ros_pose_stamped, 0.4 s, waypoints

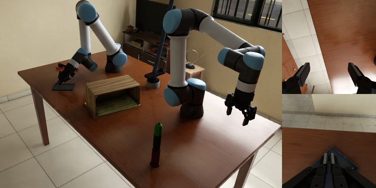R 567 -387 810, 76 5 -64, 7 -100 1, 7. L 275 794 1021, -1 -1 -100, -21 -98 1, 84. Camera 1223 1163 1638, -60 -63 -49, -74 67 4
right_pose: {position: {x: 0.5674, y: -0.3870, z: 0.8102}, orientation: {x: -0.906, y: -0.035, z: -0.422, w: 0.012}}
right_gripper: {position: 0.0066}
left_pose: {position: {x: 0.2748, y: 0.7936, z: 1.0214}, orientation: {x: 0.994, y: -0.105, z: -0.003, w: 0.003}}
left_gripper: {position: 0.0836}

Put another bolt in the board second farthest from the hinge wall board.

right_pose: {position: {x: 0.5343, y: -0.3357, z: 0.9199}, orientation: {x: -0.884, y: -0.255, z: -0.388, w: -0.048}}
right_gripper: {position: 0.0076}
left_pose: {position: {x: 0.2746, y: 0.7937, z: 1.0213}, orientation: {x: 0.994, y: -0.105, z: -0.005, w: 0.000}}
